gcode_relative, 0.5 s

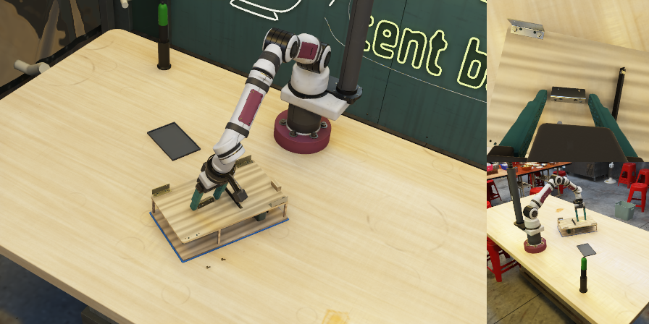R 464 -41 83, -12 -32 -94, -93 37 0, 60. Camera 1498 624 1301, -66 -36 -66, -52 85 5

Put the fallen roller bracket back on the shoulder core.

G91 G1 X0.1 Y0.1 Z0.8 A0.0 B0.0 C0.0 S38.8
